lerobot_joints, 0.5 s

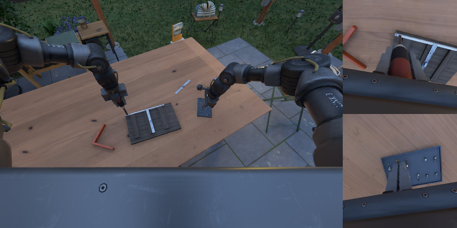R joints 78 25 -117 73 -44 5 -123, 574 -198 61, 5 24 -97, 99 -10 2, 2. L joints 94 31 -125 93 -57 2 -8, 530 277 152, -1 0 -100, 34 -94 -1, 32. Torso joints 832. Base. Head 0 60. Camera 115 0 751, 50 0 -87, 0 -100 0
{"right_j1.pos": 77.6, "right_j2.pos": 24.9, "right_j3.pos": -116.6, "right_j4.pos": 73.2, "right_j5.pos": -43.8, "right_j6.pos": 4.7, "right_j7.pos": -123.5, "right_grip.pos": 2, "left_j1.pos": 93.8, "left_j2.pos": 30.5, "left_j3.pos": -124.8, "left_j4.pos": 93.2, "left_j5.pos": -57.4, "left_j6.pos": 2.0, "left_j7.pos": -7.9, "left_grip.pos": 29, "t1.pos": 832.3, "forward.pos": 0.0, "left.pos": 0.0, "turn_left.pos": 0.0, "pan.pos": -0.1, "tilt.pos": 60.0}

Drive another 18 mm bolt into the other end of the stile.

{"right_j1.pos": 64.4, "right_j2.pos": 46.1, "right_j3.pos": -106.5, "right_j4.pos": 94.3, "right_j5.pos": -17.5, "right_j6.pos": 10.1, "right_j7.pos": -130.9, "right_grip.pos": 0, "left_j1.pos": 93.4, "left_j2.pos": 30.8, "left_j3.pos": -124.9, "left_j4.pos": 93.1, "left_j5.pos": -56.9, "left_j6.pos": 1.6, "left_j7.pos": -8.2, "left_grip.pos": 9, "t1.pos": 831.9, "forward.pos": 0.0, "left.pos": 0.0, "turn_left.pos": 0.0, "pan.pos": 0.0, "tilt.pos": 60.0}
